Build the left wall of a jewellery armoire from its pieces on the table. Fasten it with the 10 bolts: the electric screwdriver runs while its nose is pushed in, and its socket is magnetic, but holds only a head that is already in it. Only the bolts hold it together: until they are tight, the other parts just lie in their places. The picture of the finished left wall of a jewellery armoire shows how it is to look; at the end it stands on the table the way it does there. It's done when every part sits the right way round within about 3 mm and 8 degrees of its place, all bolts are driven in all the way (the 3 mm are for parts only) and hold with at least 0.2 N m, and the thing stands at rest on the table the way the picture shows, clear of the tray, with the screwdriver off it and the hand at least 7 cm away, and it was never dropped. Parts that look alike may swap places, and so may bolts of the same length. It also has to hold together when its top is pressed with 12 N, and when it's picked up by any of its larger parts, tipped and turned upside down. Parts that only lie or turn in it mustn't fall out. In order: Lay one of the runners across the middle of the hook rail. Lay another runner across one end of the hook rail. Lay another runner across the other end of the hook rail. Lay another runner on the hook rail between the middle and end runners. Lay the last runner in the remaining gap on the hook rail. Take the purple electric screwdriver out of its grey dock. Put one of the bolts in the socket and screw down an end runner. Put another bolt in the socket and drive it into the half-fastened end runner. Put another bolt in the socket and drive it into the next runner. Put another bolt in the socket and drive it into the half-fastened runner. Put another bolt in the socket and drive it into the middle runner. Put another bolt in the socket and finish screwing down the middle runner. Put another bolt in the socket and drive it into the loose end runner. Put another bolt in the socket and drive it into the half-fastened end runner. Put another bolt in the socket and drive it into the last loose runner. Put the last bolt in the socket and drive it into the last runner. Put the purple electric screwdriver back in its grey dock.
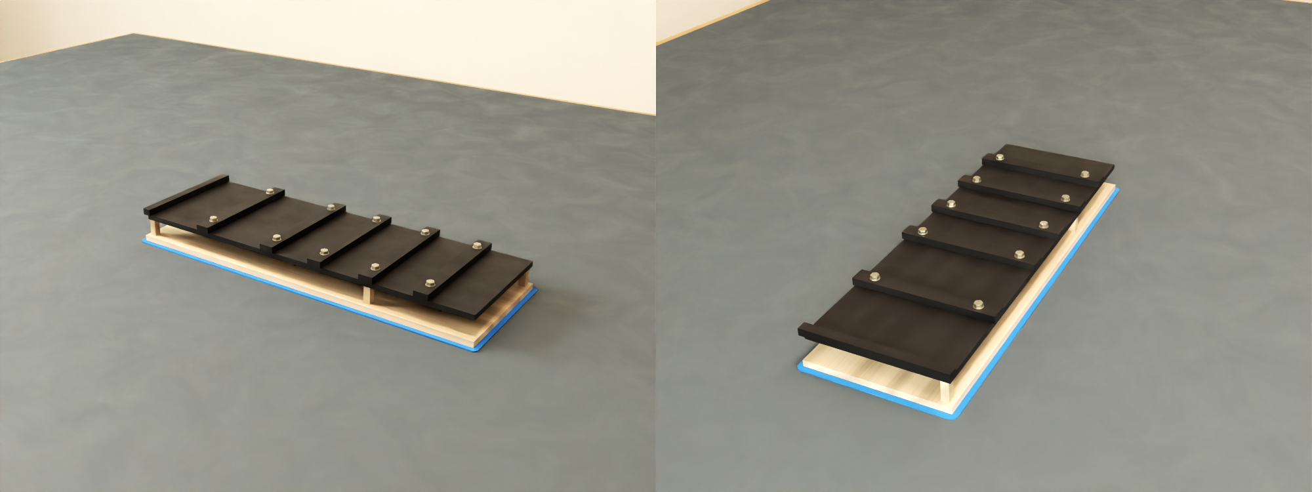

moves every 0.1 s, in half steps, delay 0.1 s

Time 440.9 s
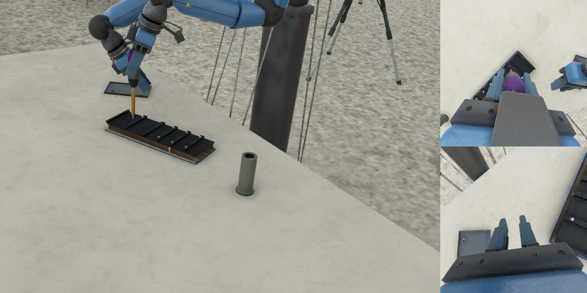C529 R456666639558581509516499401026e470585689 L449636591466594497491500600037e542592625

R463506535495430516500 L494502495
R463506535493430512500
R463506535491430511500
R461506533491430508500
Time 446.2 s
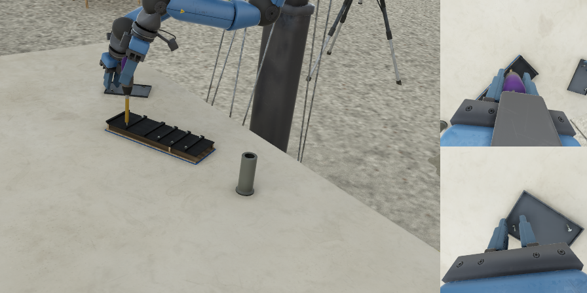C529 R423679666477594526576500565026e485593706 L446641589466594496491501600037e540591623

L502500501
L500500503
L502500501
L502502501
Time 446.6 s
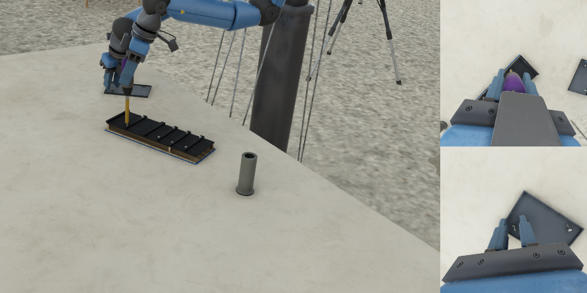C529 R423679666477594526576500565026e485593706 L446642589466594496491501600037e540591623

L500502503
hold
L503500502
L502500501
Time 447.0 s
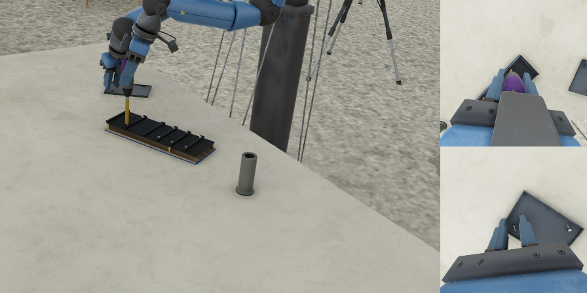C529 R423679666477594526576500565026e485593706 L447642589466594496491501600037e540591623

L500500500
L500500500
L500500500
hold
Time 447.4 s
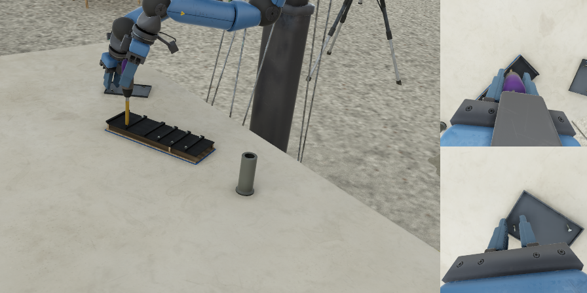C529 R424679666477594526576500565026e485593706 L447643589466594496491501600037e540591623

L502500501
hold
hold
hold
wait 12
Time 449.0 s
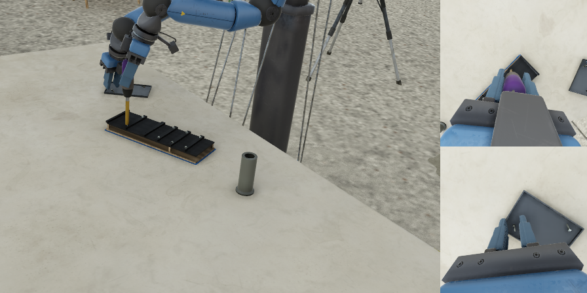C529 R424679666477594526576500565026e485593706 L447643589465594496491501600037e540591623

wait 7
R500500500500500500485
hold
L500502500
L500504500
L503508500
L502510501
L499512502
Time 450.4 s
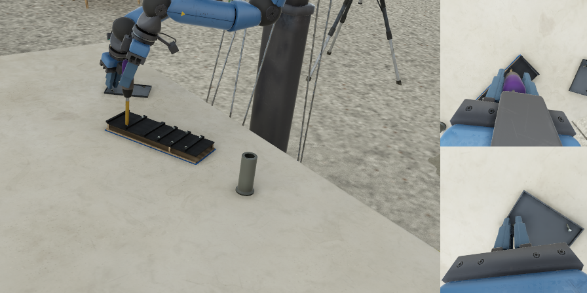C529 R424679666477594526576500565011e485593706 L447643589465594496491501600037e540591623

L497512500
L498512499
R497504500500498500500 L500514500
R493510502500496500500 L503516502
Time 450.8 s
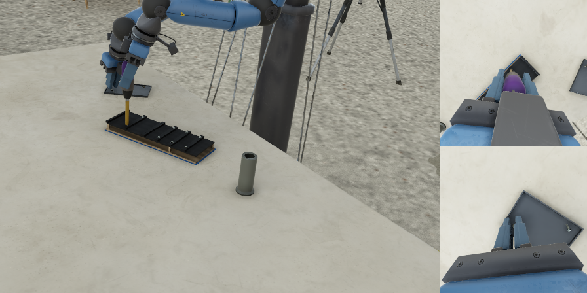C529 R424679666477594526576501565011e485593705 L447644589466594496491501600037e540591623

R493514499500496500500
R497514498500498500496 L502516501
R497508498 L499518502
R498504499
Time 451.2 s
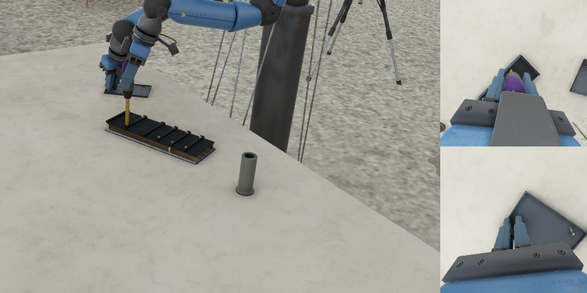C529 R423681666476594525575501567011e484593705 L447644589465594495491502600037e540591624

R498502499500500500497 L500516500
hold
R500494503
R501482508501502498500
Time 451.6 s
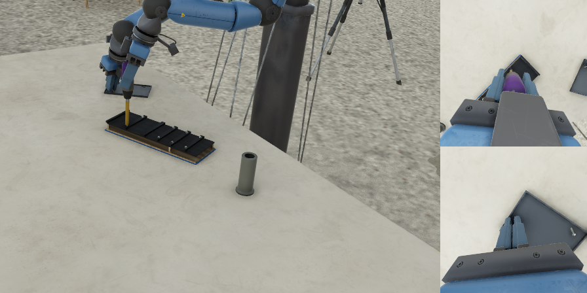C529 R423682666476594525575501567006e484593705 L447644589465594496491501600037e540591623

R502486514
R505500516500504500500
R506512512
R502514504500500500505
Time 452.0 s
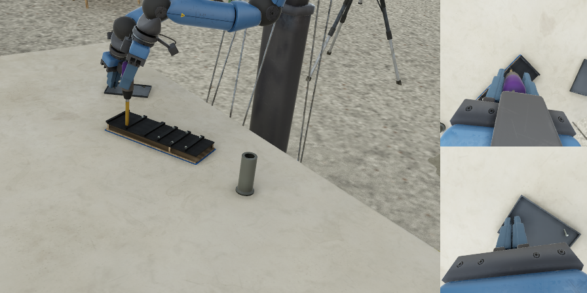C529 R424680669477594526576501565006e487594708 L447644589465594496491501600037e540591623

R500510500
R498504499
hold
hold
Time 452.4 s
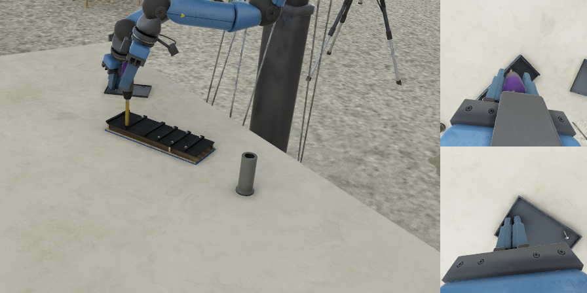C529 R424682670477594526576501565006e487594708 L447644589466594496491501600037e540591623

hold
hold
R500492497
R498480496497500498500
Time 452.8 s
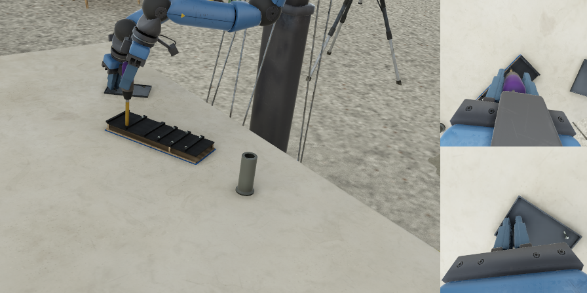C529 R424682670477594526576501565011e487594708 L447645589465594496491501600037e540591623

R502482494490500490500
R506496492481500483500
R510502487471500475500
R511502486466500471500
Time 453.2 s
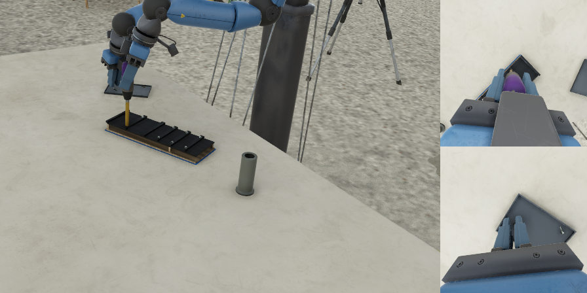C529 R425679669484597518576501565011e488594710 L447645589465594496491501600037e540591623

R509502485465500470500
R509502485466500471497
R508500486473500476505
R507498491481500483500
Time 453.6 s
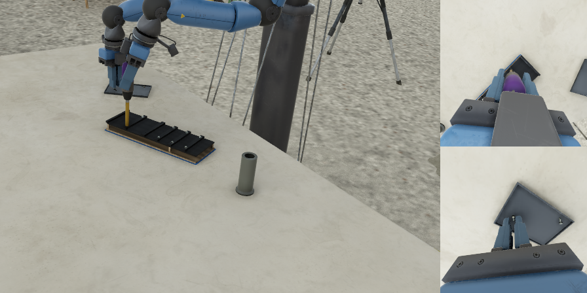C529 R427679666505600493576501565011e486594712 L447645589465594496491501600037e540591623

R504498495489500491500
R501500498495500496500
hold
hold
